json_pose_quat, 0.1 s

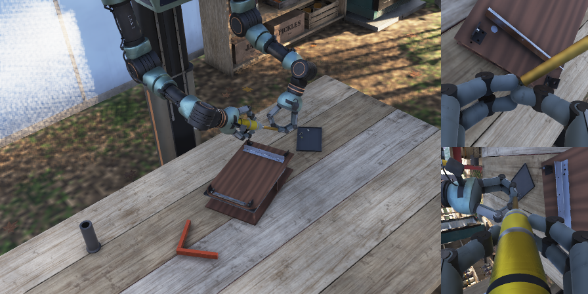R 431 -18 990, -2 82 -57, 14 -57 -81, 23, tips 0 -20 144, 12 22 146, -12 19 146. L 429 107 894, 1 -56 -83, -61 -66 44, 0, tips 0 5 129, 12 -5 130, -12 -4 130. Base. Camera 1495 -889 2012, -64 44 -63, 62 78 -8
{"right": {"position": [0.431, -0.018, 0.990], "rotation": [0.461, -0.884, -0.068, -0.025], "gripper": 0.023, "thumb": [0.000, -0.020, 0.144], "index": [0.012, 0.022, 0.146], "middle": [-0.012, 0.019, 0.146]}, "left": {"position": [0.429, 0.107, 0.894], "rotation": [0.274, 0.905, -0.310, 0.099], "gripper": 0.000, "thumb": [0.000, 0.005, 0.129], "index": [0.012, -0.005, 0.130], "middle": [-0.012, -0.004, 0.130]}, "base": [0.000, 0.000, 0.000]}

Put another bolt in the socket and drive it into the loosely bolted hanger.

{"right": {"position": [0.431, -0.016, 0.991], "rotation": [0.463, -0.886, -0.014, 0.003], "gripper": 0.008, "thumb": [0.000, 0.004, 0.133], "index": [0.012, 0.000, 0.138], "middle": [-0.012, -0.001, 0.138]}, "left": {"position": [0.430, 0.106, 0.895], "rotation": [0.275, 0.905, -0.310, 0.100], "thumb": [0.000, 0.003, 0.127], "index": [0.012, -0.003, 0.129], "middle": [-0.012, -0.002, 0.129]}}
